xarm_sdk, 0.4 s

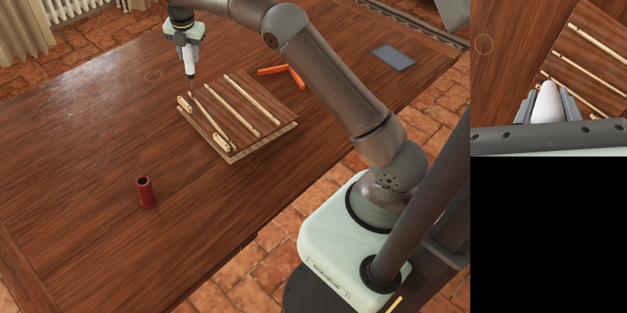R 723 46 214, 6 -10 -99, -87 -50 0, 34. Base. Camera -118 625 963, 47 -43 -77, -68 -74 0
arm.set_servo_cartesian([723.1, 46.3, 214.4, -179.9, -6.7, -60.2])
arm.set_gripper_position(265)
base.move(0.0, 0.0, 0.0)

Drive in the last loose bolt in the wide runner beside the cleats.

arm.set_servo_cartesian([723.4, 46.0, 207.7, -180.0, -6.6, -60.2])
arm.set_gripper_position(188)
